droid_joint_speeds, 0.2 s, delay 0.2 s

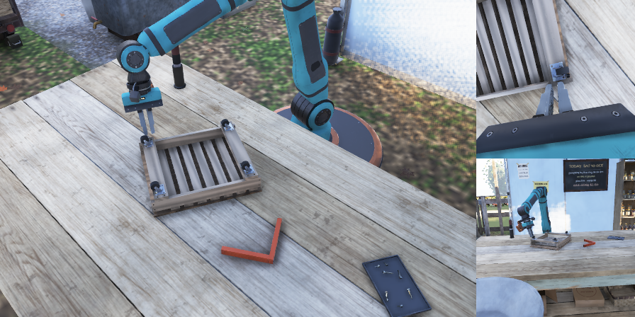R joints 17 10 100 18 67 95, 744 -139 94, 14 26 -96, 88 -48 0, 10. Base. Camera 1261 757 889, -52 -52 -68, -69 72 -1

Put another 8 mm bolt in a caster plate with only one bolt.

[-0.08, -0.06, -0.05, -0.09, 0.06, 0.06, 0.91, 0.000, 0.000, 0.00]
